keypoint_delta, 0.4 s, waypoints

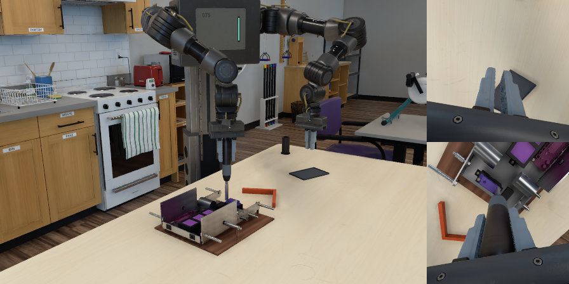R 38 398 1295, 0 100 0, -98 0 -18, 30. L 372 430 1532, 0 100 0, -77 0 64, 9. Base. Camera 602, 0 26 97, 100 2 0

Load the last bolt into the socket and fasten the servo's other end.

R501506501470499495529500506 L500500500497500503504500497 B500500500
